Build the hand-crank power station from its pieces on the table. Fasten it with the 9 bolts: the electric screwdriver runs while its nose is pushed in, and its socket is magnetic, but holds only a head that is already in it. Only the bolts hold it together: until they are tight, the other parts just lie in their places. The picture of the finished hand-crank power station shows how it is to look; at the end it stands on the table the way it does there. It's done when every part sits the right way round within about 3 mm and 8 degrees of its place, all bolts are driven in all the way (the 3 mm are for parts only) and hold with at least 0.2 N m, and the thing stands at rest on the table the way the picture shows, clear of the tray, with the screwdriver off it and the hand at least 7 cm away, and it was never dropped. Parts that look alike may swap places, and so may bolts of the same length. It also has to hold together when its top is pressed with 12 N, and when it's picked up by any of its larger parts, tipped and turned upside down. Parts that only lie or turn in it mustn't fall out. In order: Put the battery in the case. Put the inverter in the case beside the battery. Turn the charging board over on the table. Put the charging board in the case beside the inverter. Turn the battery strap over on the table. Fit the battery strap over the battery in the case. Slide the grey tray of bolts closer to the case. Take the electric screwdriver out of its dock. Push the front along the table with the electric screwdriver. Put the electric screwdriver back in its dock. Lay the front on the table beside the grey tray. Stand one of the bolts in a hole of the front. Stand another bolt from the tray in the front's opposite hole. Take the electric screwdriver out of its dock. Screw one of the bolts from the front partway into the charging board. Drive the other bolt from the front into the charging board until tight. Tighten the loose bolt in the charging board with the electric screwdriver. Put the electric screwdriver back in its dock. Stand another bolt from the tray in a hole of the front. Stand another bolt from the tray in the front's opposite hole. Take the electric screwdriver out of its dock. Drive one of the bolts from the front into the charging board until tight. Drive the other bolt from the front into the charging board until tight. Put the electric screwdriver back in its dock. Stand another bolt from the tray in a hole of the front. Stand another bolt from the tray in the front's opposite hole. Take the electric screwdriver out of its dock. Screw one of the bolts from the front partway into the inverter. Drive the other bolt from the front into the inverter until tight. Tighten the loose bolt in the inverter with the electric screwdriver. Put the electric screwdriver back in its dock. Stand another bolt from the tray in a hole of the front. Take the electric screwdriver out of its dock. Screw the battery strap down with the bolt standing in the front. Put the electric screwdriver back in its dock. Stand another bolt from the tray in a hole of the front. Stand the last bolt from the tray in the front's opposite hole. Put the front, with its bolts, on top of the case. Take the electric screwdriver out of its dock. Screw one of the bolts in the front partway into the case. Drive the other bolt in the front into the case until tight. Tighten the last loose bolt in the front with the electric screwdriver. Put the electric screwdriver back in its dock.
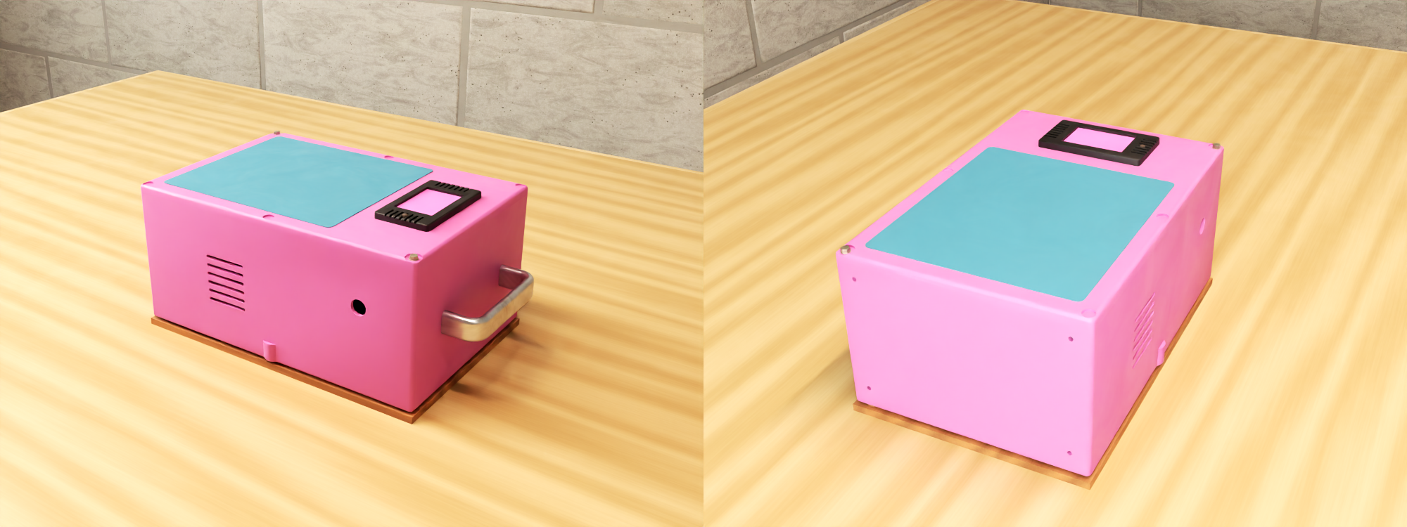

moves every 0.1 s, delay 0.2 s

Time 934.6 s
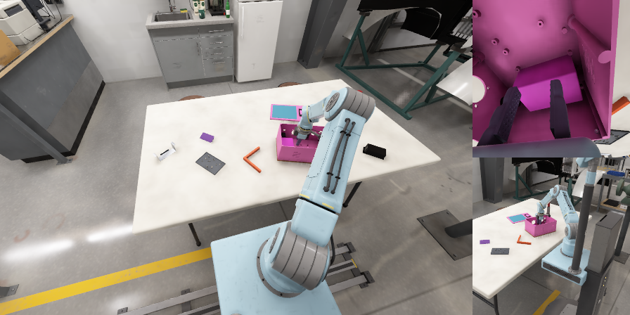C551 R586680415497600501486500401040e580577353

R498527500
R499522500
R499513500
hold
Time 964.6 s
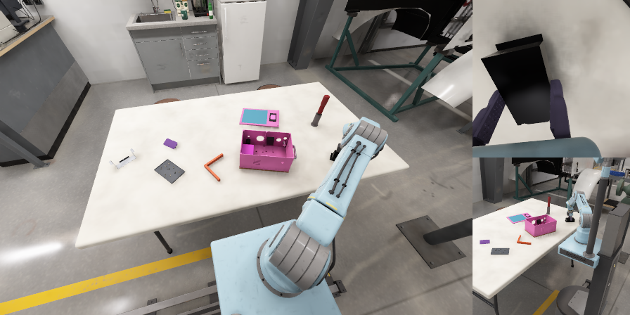C551 R648689399515598490452499412057e600598347

R499451500
R496446499501501500500
R486449500501504500500
R474455502501508500500
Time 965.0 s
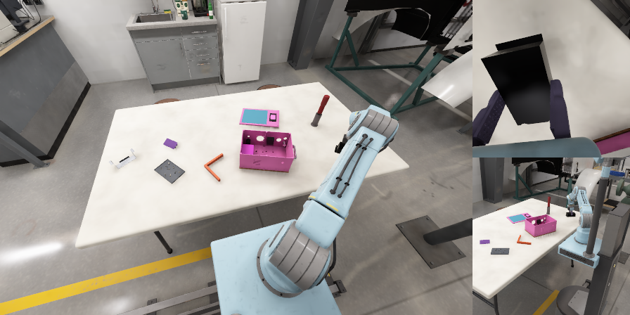C551 R647672398515598490452499412057e598584344

R460467504501511500500
R452479504501514501500
R447491504501515501500
R445497504501515500500
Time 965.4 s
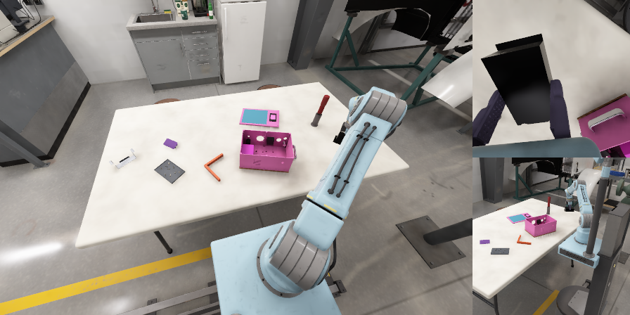C551 R629657400512599489436500423057e588569343

R444499505500515500500
R444498505500516501500
R445498504501516500500
R444498504501515500500
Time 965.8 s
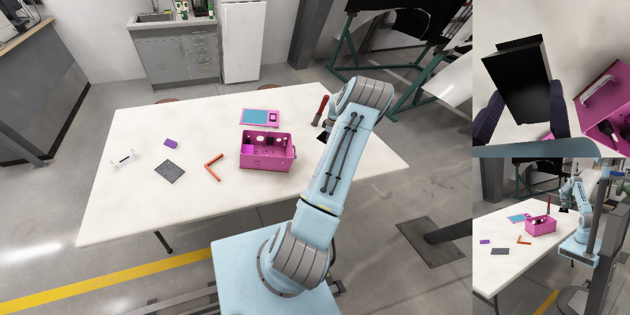C551 R608657401509599487422499437057e575562346

R444499504500515500500
R445499504500515500500
R446499504500515500500
R446498504500515500500
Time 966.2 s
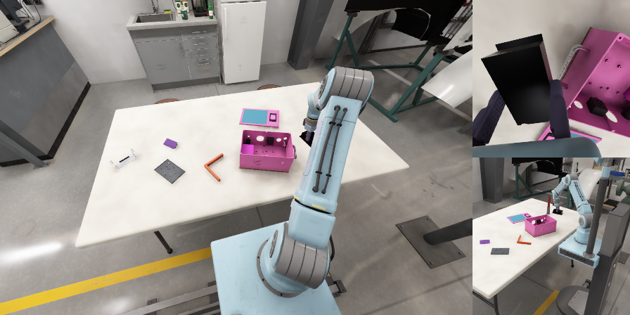C551 R581657403505599486409499460057e562558348

R446497504500516500500
R446496503499515500500
R446497504499515500500
R446499504499515499500
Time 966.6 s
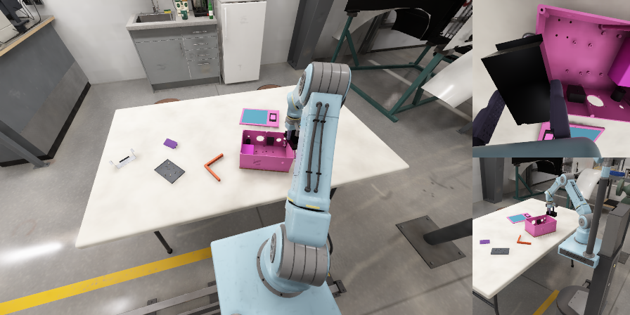C551 R557657405501599484402498482057e549556350

R445500503499515499500
R447502502499514500500
R456509502499512500500
R468517502499509499500
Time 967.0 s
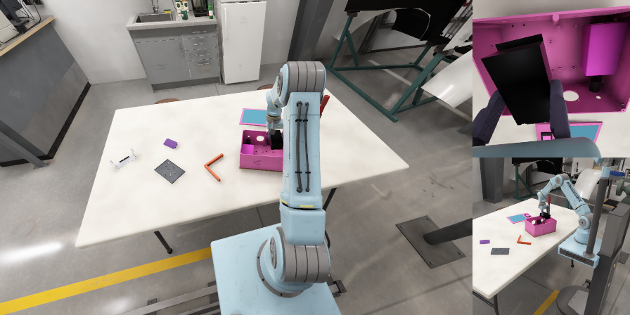C551 R537658406498599483400498502057e536556351

R484525501500505499500
R496529500
R501532500
R501530501
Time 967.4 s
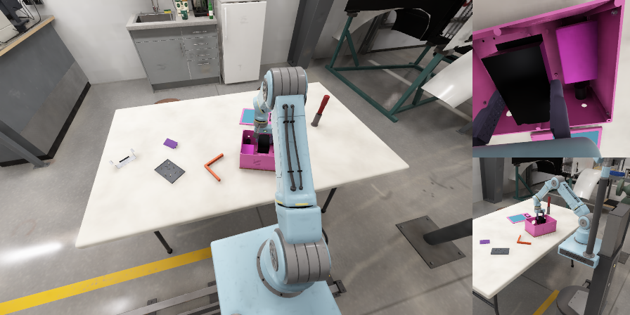C551 R528668407497599483401499510057e531563355

R501526500
R501521499
R500511500
R500502500
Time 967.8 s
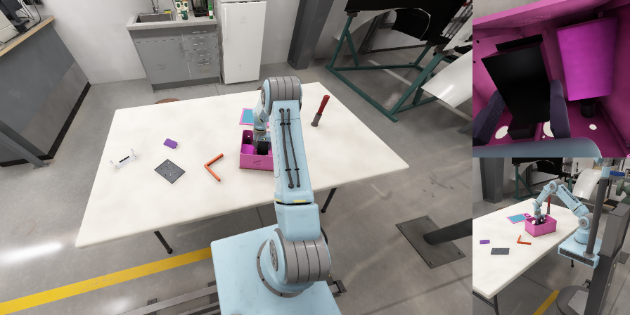C551 R528681407497599483401498510057e531571360

hold
hold
hold
hold
hold
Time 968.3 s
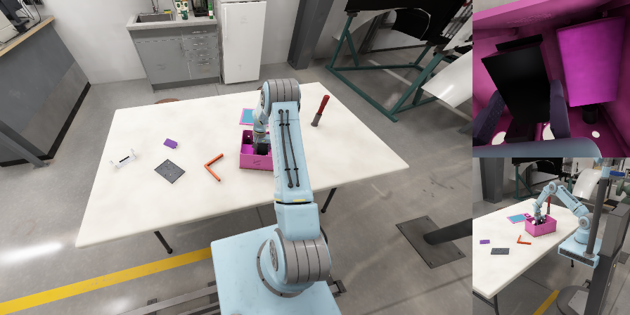C551 R528681407497599483401499510057e531571360

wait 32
R500500500
R500508499
R500515499
R501518499
R501515500
R500508500
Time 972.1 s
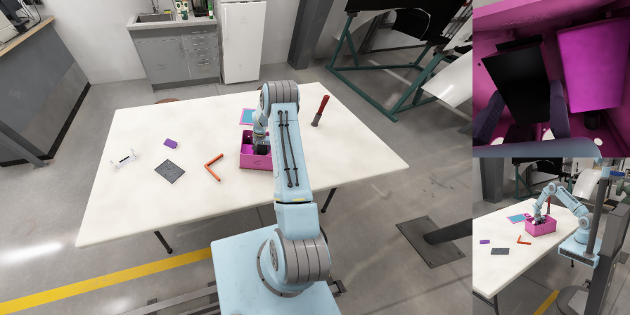C551 R528687407497598483401499510057e531575362

hold
hold
hold
hold
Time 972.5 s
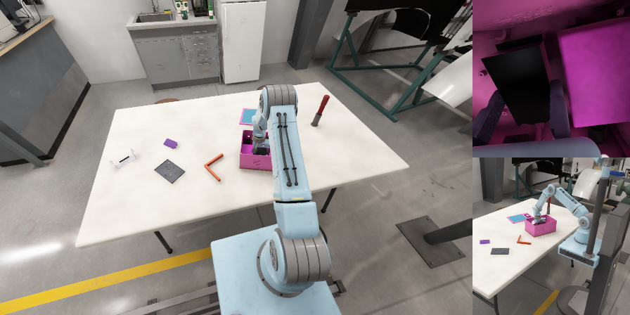C551 R528690407497599483401499510057e531577363

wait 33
R500498501
R500499501
hold
R500500500
R500500500
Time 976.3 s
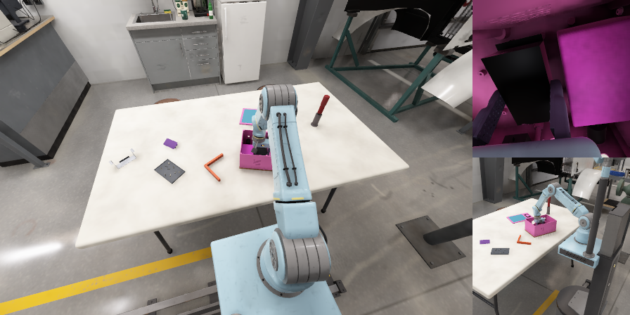C551 R528690407497599483401499510057e531577363

R500500500
R500500500
R500501499
R500502499
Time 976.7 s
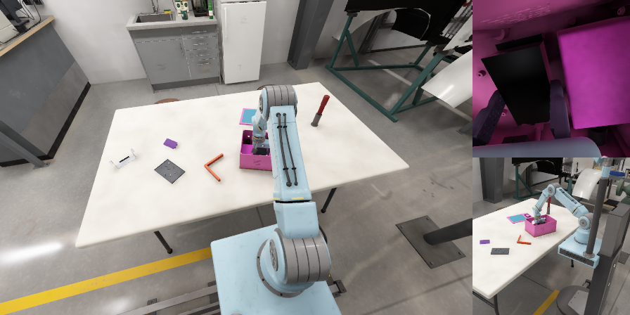C551 R528691407497598483401499510057e531578363

R500498500
hold
hold
hold
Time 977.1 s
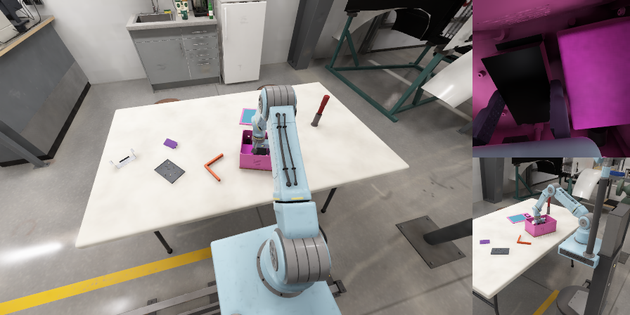C551 R528691407497598483401499510057e531578363

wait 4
R500500500500500500514
R500500499500500500509
hold
hold
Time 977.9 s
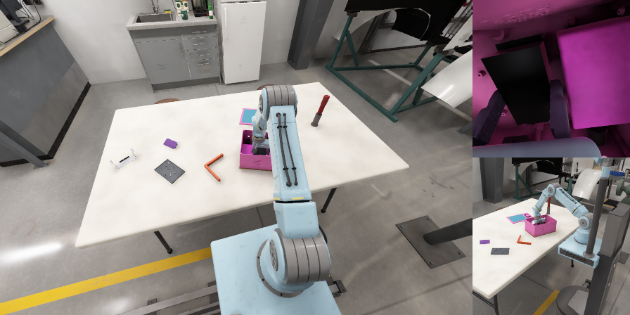C551 R528691407497598483401498510063e531578363

hold
R499498501
R499494501
R499490500
